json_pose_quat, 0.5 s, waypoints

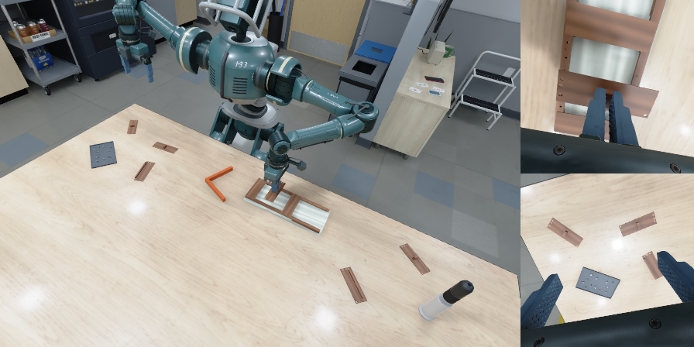R 291 -298 1072, 0 0 -100, 0 100 0, 110. L 321 351 841, 1 8 -100, 100 1 1, 7. Base. Camera 977 576 1612, -64 -29 -71, -49 87 9
{"right": {"position": [0.291, -0.298, 1.072], "rotation": [0.000, 0.001, 1.000, -0.001], "gripper": 0.110}, "left": {"position": [0.321, 0.351, 0.841], "rotation": [0.026, -0.704, -0.709, -0.030], "gripper": 0.007}, "base": [0.000, 0.000, 0.000]}

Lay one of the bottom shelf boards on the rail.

{"left": {"position": [0.310, 0.386, 0.815], "rotation": [0.028, -0.698, -0.715, -0.034], "gripper": 0.000}}
